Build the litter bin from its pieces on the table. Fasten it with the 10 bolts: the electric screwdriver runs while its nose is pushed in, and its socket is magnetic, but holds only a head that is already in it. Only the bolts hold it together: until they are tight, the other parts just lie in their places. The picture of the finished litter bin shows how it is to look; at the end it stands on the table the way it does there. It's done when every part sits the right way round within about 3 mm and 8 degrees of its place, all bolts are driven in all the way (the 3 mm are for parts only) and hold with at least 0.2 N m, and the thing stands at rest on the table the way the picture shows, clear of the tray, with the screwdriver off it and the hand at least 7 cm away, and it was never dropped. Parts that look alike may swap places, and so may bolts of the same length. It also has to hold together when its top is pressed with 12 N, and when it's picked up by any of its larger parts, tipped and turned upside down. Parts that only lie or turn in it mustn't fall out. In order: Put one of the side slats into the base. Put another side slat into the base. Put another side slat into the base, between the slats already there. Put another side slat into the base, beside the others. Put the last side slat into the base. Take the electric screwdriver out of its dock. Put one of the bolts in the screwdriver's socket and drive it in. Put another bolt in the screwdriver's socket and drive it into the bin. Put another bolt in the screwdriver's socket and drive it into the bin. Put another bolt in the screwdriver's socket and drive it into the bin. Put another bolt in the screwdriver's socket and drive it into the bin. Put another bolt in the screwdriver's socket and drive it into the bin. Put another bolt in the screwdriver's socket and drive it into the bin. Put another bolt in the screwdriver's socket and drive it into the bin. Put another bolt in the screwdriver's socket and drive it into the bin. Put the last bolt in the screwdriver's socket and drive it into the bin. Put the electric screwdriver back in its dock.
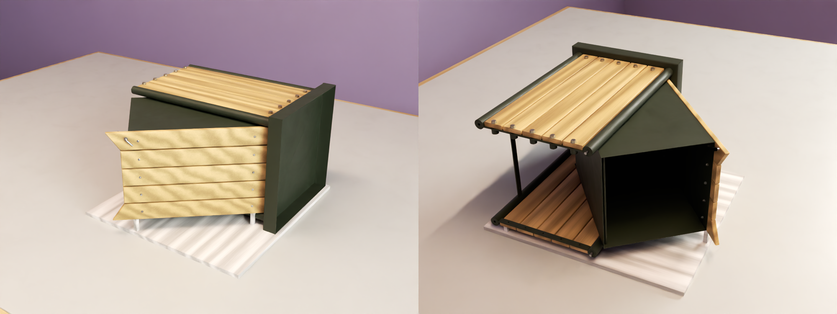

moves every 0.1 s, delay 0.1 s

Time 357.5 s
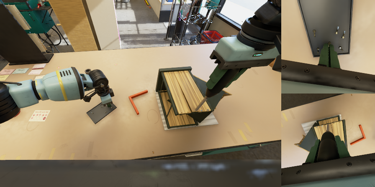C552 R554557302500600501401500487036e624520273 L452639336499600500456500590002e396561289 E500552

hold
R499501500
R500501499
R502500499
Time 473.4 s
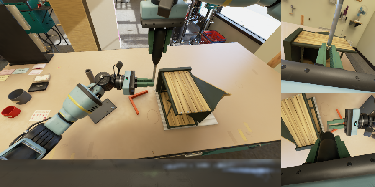C552 R513550334500600500401500488036e579512297 L514588334600500498498500400010e413598274 E500552

R505499503 L476509500502500501500
R512499506 L469513501504500504500
R523499512 L468516504513501511500
R533498518e517501496 L472518505522503519500
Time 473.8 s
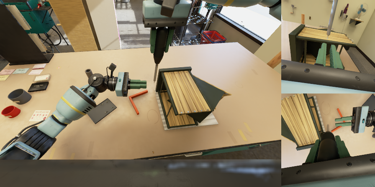C552 R516550335500600500401500488036e581513297 L504591334600503499499503400010e407598271 E500552

R539499522 L473518507526505523500
R540500523 L472518508527507524500
R541502523 L472520507526510525500
R541500524 L472519506524512525500
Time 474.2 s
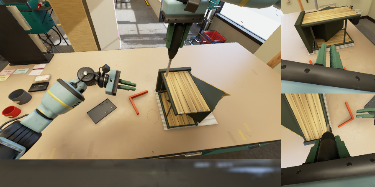C552 R531550345500600500401500488036e588515296 L491600337594535499485536408010e398590274 E500552

R541499525e509500497 L471518505523515524500
R540498524 L470518506522517524503e491480511
R538499523e503500499 L470517507520518524500
R535504520500500499500 L469521506517520525496e498486511
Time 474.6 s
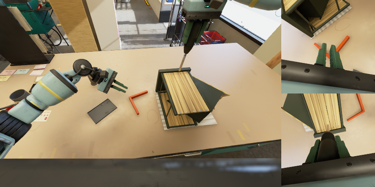C552 R549550356499600500401499488036e592517295 L478607341575567499450555432013e393580278 E500552

R526495516e500496499 L469510510518522524500
R516505509 L469522504513523525500e502488511
R506495505e499496499 L469511509513524524500
L469518504509525524500e505490511
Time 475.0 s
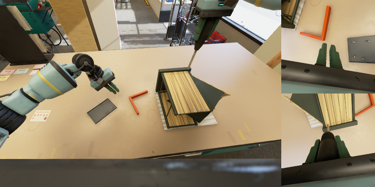C552 R561551363500600501401500488036e592517295 L465614344545589500415542468009e393572283 E500552

R499495500e500495498 L472510508508526524500
L474520503504526524500
L480520506503520518500
L485532502501511511500
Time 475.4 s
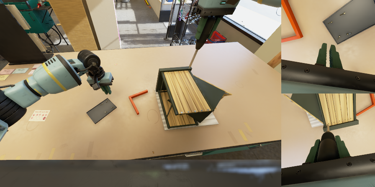C552 R562550362500600501401500488036e592516294 L452620346510600499401510508009e397567287 E500552

L491530501500505505500
L496520500
L499509500
L500503499
